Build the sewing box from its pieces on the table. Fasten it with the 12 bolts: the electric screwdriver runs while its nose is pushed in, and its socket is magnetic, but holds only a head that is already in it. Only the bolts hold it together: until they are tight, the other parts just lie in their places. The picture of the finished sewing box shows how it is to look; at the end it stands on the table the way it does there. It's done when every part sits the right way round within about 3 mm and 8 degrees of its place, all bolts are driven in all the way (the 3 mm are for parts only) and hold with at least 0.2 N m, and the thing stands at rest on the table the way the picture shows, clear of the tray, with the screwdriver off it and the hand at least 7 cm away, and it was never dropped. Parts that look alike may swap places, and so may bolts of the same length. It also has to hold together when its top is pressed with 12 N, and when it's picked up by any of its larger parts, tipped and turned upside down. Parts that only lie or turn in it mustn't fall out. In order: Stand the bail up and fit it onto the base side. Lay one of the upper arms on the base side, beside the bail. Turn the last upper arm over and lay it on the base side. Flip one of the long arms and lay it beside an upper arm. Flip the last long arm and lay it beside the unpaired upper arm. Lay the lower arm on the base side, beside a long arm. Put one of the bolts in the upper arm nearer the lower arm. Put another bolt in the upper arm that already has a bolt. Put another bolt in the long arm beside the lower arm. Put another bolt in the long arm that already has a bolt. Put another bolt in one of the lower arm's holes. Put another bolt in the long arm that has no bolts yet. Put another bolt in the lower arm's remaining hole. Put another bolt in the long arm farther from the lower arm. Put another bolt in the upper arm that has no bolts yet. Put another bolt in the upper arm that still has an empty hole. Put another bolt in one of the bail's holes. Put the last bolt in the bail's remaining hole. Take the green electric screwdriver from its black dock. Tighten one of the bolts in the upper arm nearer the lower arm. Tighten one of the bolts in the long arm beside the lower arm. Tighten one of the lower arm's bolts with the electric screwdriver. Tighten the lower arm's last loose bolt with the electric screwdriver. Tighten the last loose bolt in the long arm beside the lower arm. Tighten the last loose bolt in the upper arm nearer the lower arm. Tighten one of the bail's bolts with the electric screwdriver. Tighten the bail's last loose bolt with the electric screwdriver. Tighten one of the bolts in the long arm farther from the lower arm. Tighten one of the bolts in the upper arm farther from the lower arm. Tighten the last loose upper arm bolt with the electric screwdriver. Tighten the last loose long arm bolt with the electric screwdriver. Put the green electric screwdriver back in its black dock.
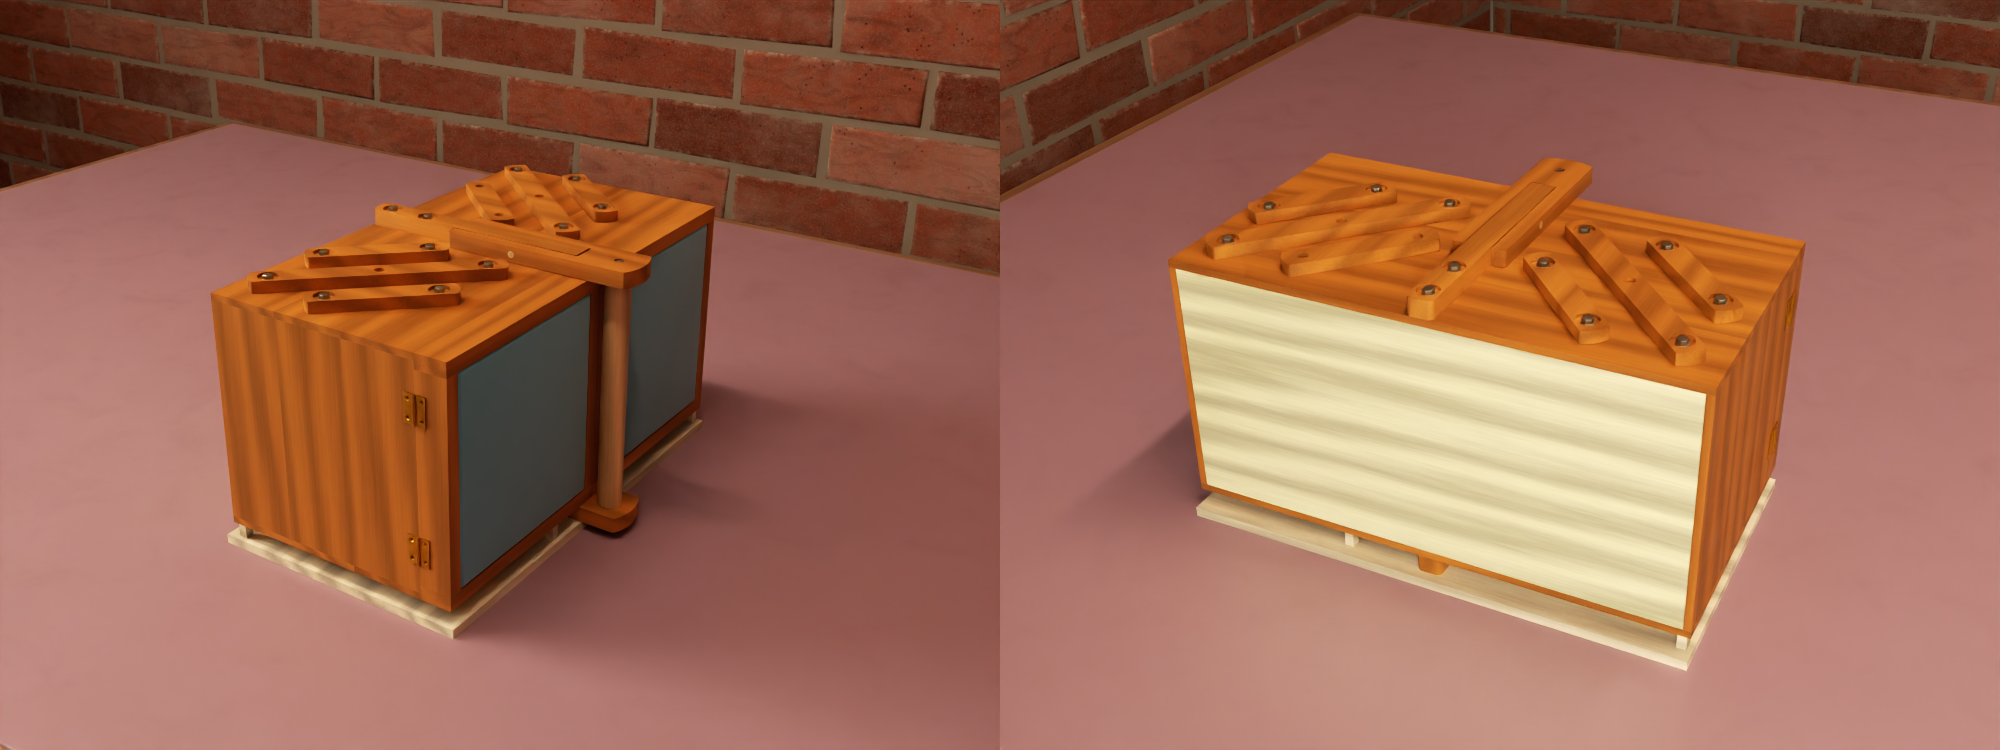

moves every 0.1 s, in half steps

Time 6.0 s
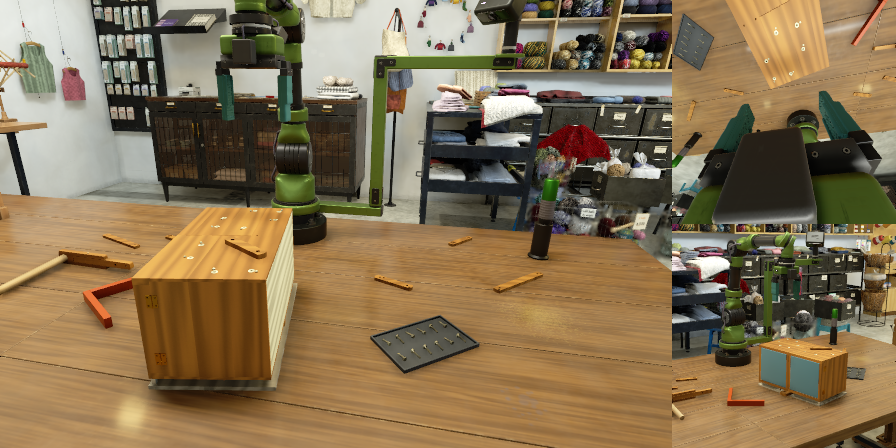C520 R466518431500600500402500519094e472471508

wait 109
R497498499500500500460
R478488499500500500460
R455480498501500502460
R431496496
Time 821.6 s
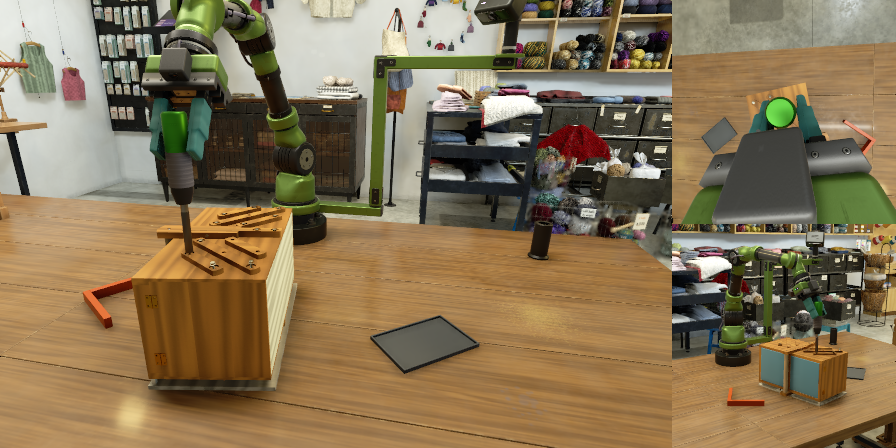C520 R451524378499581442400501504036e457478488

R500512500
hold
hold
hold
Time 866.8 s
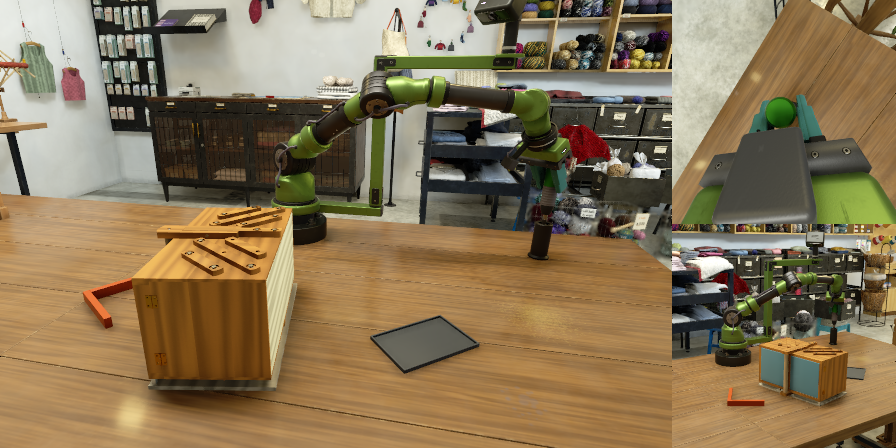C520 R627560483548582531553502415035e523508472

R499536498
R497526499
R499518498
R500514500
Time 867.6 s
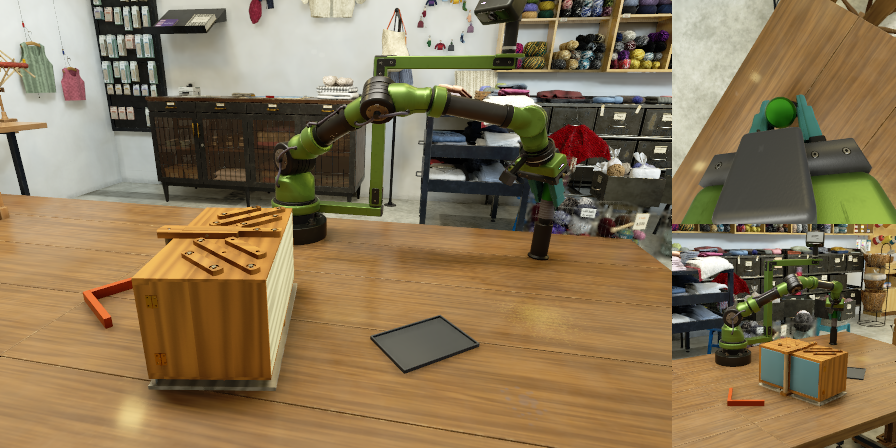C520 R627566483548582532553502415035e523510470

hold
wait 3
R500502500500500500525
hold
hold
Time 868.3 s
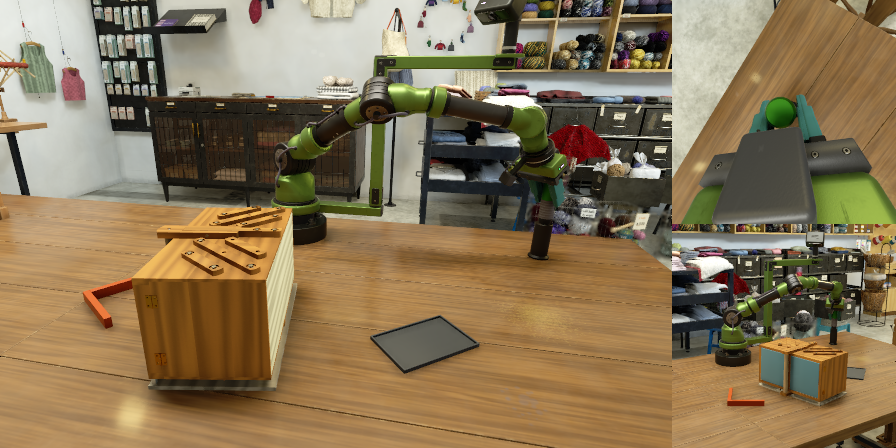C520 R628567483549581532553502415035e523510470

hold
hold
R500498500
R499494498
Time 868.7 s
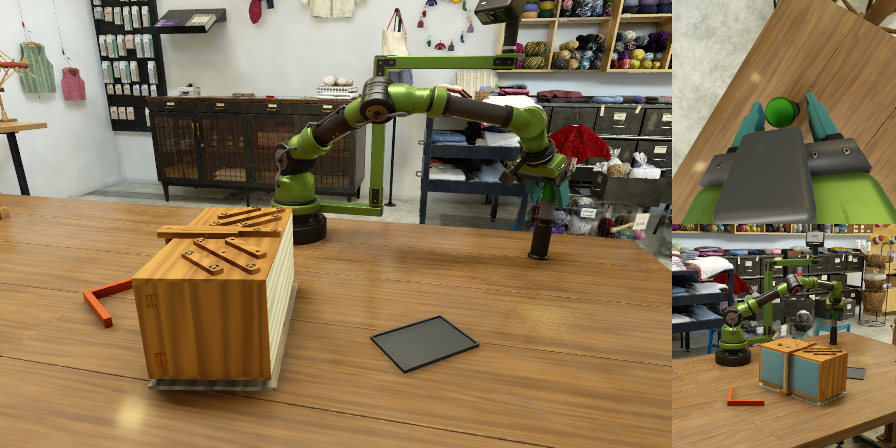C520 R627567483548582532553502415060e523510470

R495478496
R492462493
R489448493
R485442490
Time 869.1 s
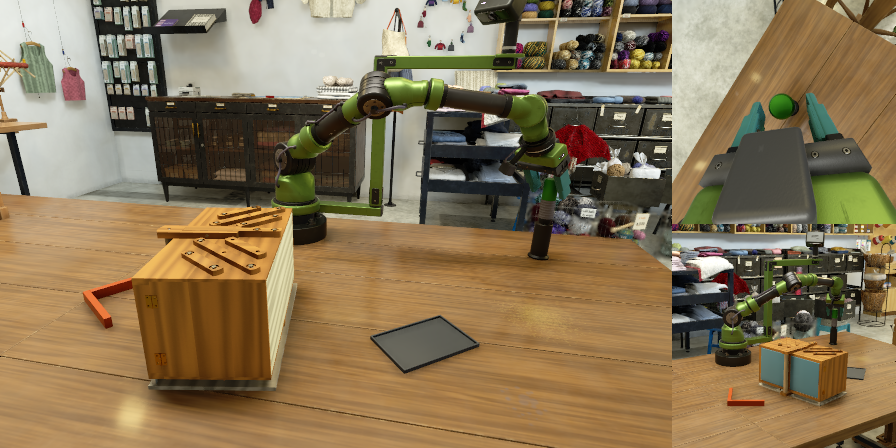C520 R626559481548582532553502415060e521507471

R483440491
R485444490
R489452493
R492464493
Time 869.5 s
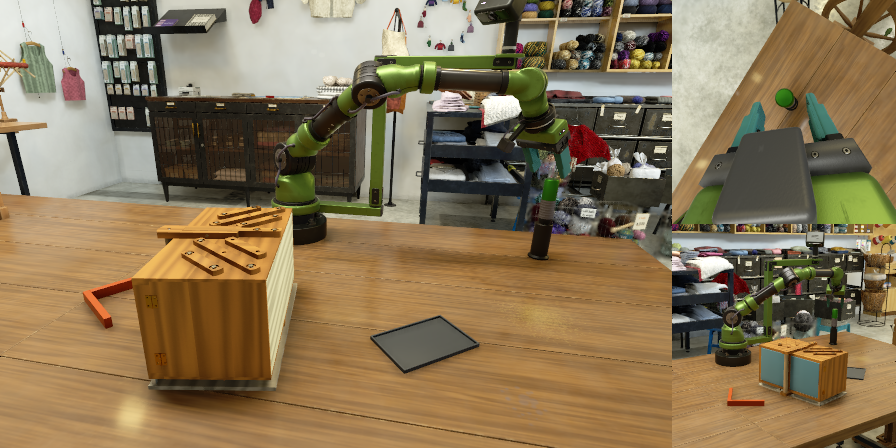C520 R623547479548581532553502415060e518503472

R496482498
hold
R500500500
hold
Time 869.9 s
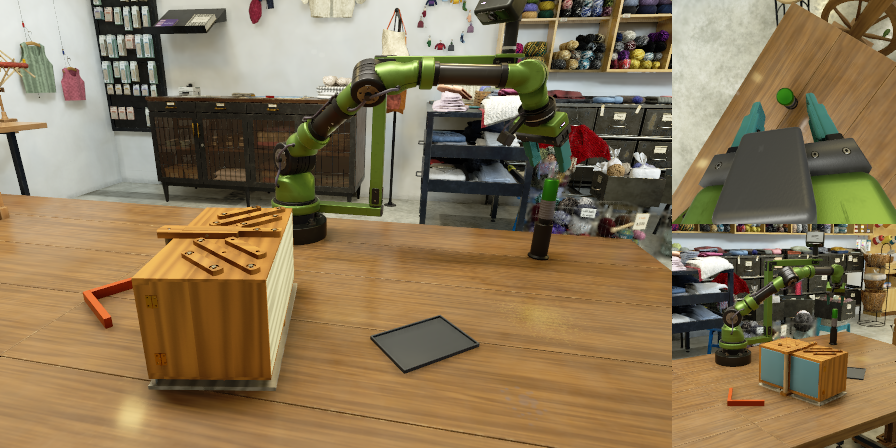C520 R622545479548582532553502415060e518502473

hold
hold
hold
hold
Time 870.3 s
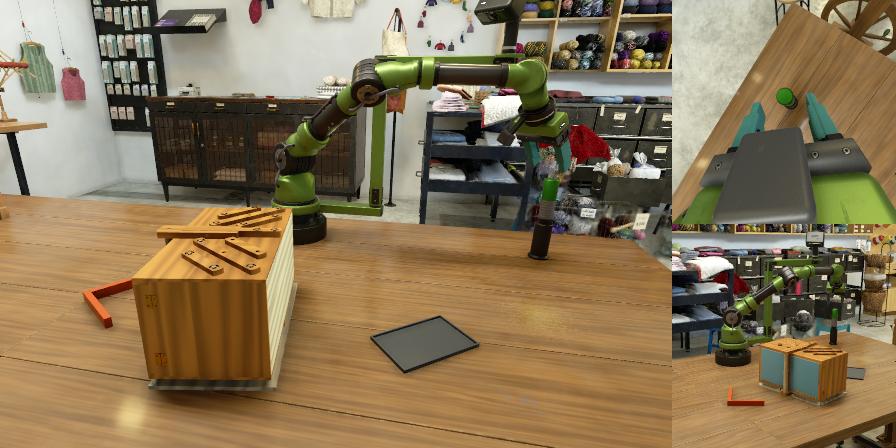C520 R622545479548582532553502415060e518502473

hold
hold
hold
hold
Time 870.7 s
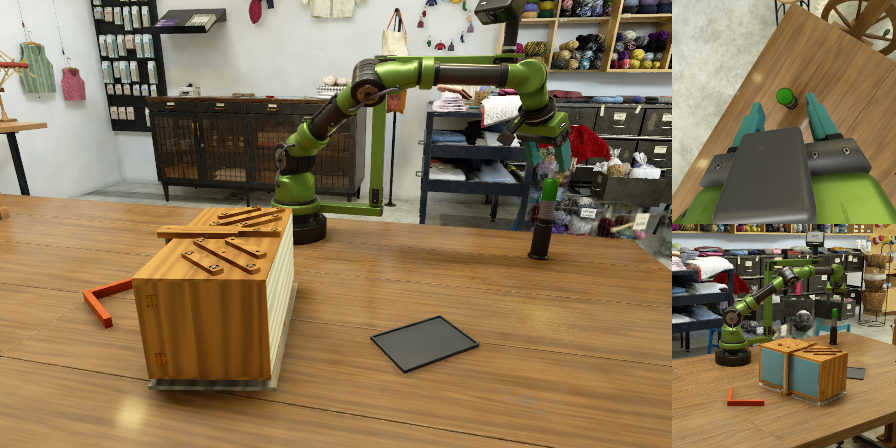C520 R622545479548582532553502415060e518502473

done
